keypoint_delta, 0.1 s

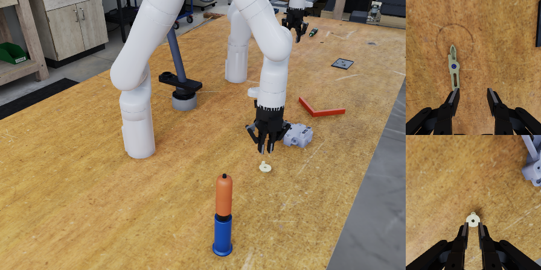R 179 606 844, -1 100 -1, 98 1 21, 18. L 436 567 1703, 0 100 0, 70 0 -71, 50. Camera 692, -1 56 83, 100 1 0

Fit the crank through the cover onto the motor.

R500500500 L487503540500501499501501500
